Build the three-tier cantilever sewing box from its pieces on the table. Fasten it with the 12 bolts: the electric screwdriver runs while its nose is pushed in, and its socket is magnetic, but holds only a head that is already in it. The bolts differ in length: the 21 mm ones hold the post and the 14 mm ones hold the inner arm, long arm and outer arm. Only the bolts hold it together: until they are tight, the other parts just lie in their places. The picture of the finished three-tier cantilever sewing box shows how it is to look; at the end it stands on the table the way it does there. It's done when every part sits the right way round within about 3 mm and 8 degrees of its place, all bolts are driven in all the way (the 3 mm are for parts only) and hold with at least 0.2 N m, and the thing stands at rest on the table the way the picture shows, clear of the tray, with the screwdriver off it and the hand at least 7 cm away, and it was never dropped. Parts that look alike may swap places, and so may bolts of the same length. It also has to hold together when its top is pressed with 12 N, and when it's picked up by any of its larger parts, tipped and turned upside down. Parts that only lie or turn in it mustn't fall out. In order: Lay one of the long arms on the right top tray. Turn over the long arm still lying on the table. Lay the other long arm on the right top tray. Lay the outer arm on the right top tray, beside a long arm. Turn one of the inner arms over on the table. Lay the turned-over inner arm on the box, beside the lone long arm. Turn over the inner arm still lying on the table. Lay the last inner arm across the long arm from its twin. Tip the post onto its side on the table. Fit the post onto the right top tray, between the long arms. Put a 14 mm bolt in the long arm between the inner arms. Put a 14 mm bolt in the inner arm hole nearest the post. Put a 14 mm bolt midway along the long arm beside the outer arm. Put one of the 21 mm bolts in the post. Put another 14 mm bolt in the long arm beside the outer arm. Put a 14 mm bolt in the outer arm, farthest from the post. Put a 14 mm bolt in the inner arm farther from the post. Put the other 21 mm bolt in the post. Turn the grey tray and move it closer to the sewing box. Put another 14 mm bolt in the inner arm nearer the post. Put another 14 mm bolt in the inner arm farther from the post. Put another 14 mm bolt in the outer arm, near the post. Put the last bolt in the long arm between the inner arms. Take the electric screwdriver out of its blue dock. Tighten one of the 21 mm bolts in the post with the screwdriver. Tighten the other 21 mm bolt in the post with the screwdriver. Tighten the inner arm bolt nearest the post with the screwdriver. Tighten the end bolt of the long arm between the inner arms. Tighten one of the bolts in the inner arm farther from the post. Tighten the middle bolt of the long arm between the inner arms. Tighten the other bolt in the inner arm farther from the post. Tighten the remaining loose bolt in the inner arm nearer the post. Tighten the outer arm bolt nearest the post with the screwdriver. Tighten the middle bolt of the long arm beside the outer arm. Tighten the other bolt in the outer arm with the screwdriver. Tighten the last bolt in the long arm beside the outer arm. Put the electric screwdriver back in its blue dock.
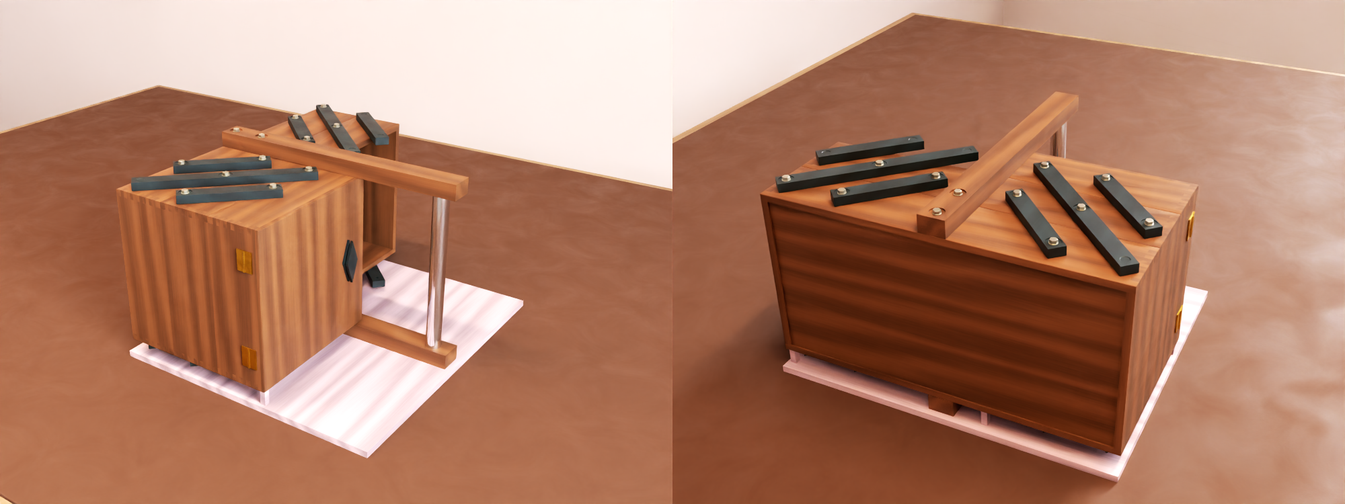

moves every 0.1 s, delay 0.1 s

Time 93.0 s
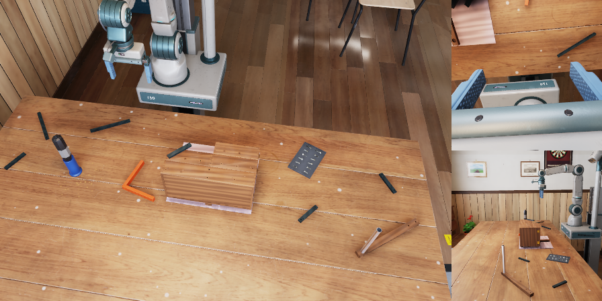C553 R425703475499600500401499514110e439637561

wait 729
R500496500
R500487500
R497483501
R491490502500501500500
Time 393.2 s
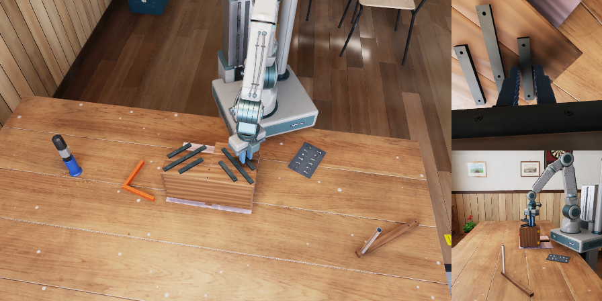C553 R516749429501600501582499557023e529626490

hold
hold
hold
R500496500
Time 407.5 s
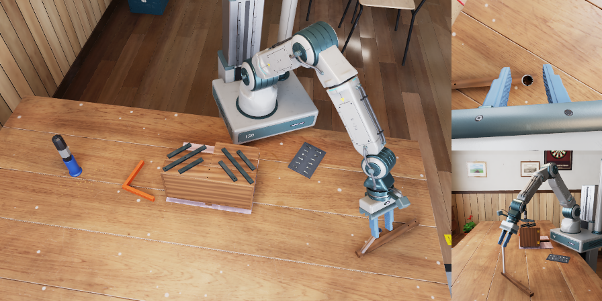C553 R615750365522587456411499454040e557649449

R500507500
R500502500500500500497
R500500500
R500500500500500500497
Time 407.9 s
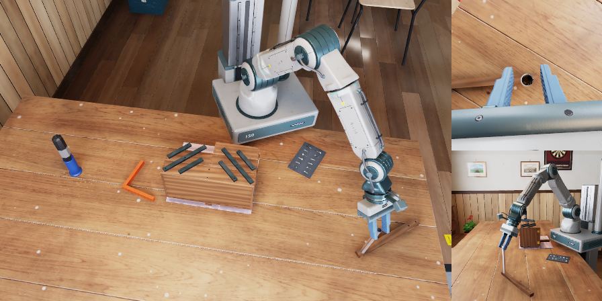C553 R615754365522587456411499454034e558650448

R500500500
R500500500500500500497
hold
R500500500500500500497
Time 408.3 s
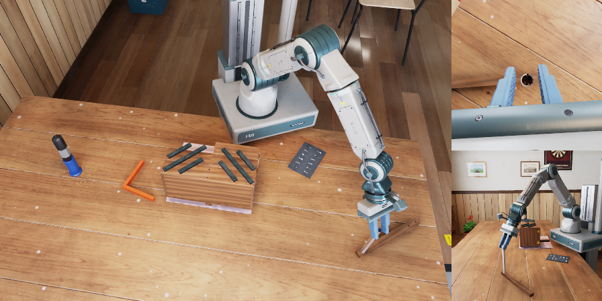C553 R615754365522587456411499454028e558650448

hold
R500500500500500500497
hold
R500500500500500500497
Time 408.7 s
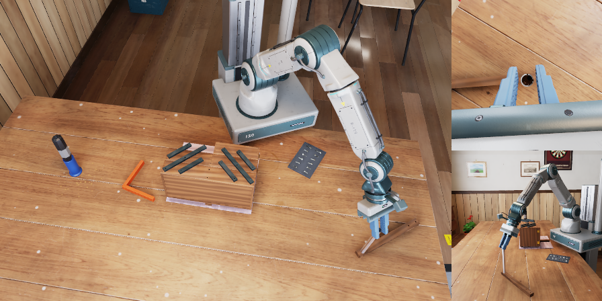C553 R615754365522587456411499454022e558650448

hold
R500500500500500500497
hold
R500499500500500500497
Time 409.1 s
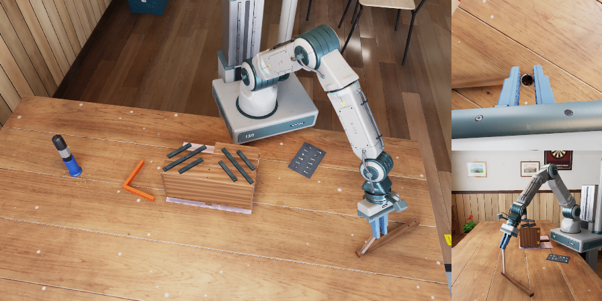C553 R615754365522587456411499454016e558650448

hold
R500500500500500500497
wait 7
R500498501500501500500
R500494504500503500500
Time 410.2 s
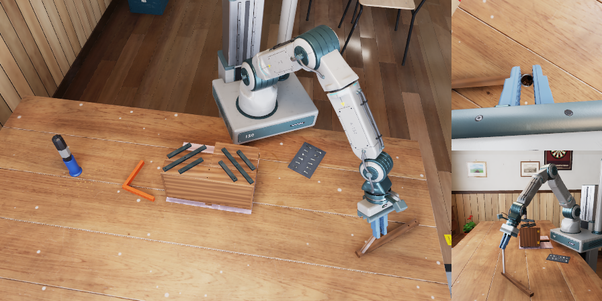C553 R615754365523587456411500454014e558650448

R501491509500507500500
R502493519500513500500
R503496527500520500500
R504499534500525500500
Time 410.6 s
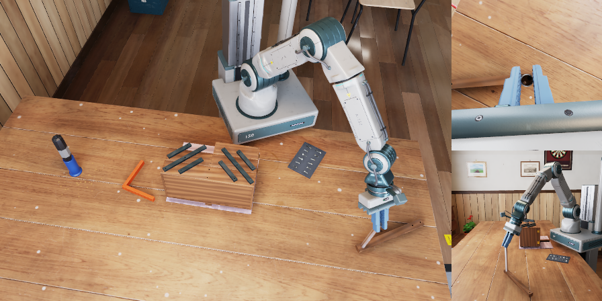C553 R615751370516587453406499466014e562647453

R504498537500529500500
R504499538500530500500
R504499538500530500500
R503500539500530500500
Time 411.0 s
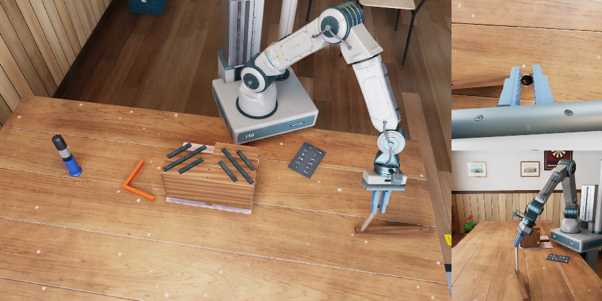C553 R617751384497587450400499505015e577645470

R503500538500529500500
R504500536500527500500
R503500531501524499500
R499501517504517497500
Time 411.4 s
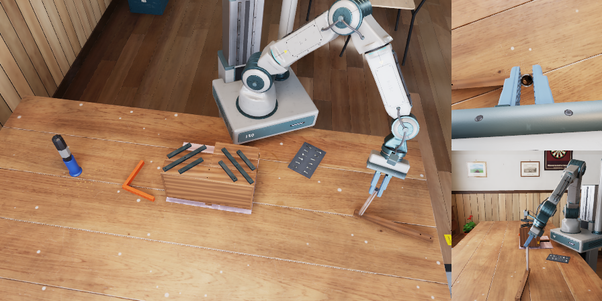C553 R618751399478587455410499543015e586647482

R493502501509510495500
R486505485515504492500
R483507477518501488500
R482509472519500486500
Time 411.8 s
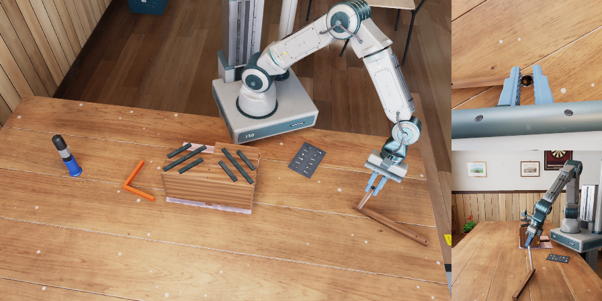C553 R614753399480594472416498554015e584647477

R482511472519500486500
R483515473517500488500
R483518474513500490500
R484521475507500494500
